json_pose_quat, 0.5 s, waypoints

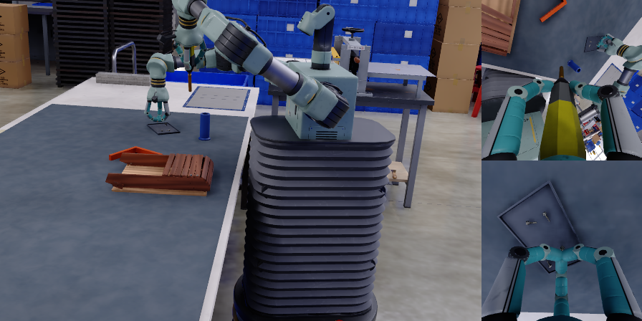R 576 -470 30, 0 0 -100, 80 -60 0, 0, tips 0 -7 132, 6 4 133, -6 3 132. L 457 -30 354, -4 -50 -87, 77 -56 29, 27, tips 0 21 145, 18 -12 145, -18 -11 146. Base. Camera 482 1782 652, -11 -94 -33, -99 10 5
{"right": {"position": [0.576, -0.470, 0.030], "rotation": [0.002, 0.894, 0.449, 0.000], "gripper": 0.000, "thumb": [0.000, -0.007, 0.132], "index": [0.006, 0.004, 0.133], "middle": [-0.006, 0.003, 0.132]}, "left": {"position": [0.457, -0.030, 0.354], "rotation": [0.224, 0.875, 0.410, -0.126], "gripper": 0.027, "thumb": [0.000, 0.021, 0.145], "index": [0.018, -0.012, 0.145], "middle": [-0.018, -0.011, 0.146]}, "base": [0.000, 0.000, 0.000]}

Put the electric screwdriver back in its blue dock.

{"right": {"position": [0.577, -0.469, 0.022], "thumb": [0.000, -0.004, 0.130], "index": [0.003, 0.001, 0.129], "middle": [-0.002, 0.001, 0.129]}, "left": {"position": [0.457, -0.030, 0.355], "rotation": [0.224, 0.876, 0.409, -0.125], "gripper": 0.012, "thumb": [-0.001, -0.006, 0.130], "index": [-0.013, 0.009, 0.122], "middle": [0.015, 0.011, 0.119]}}
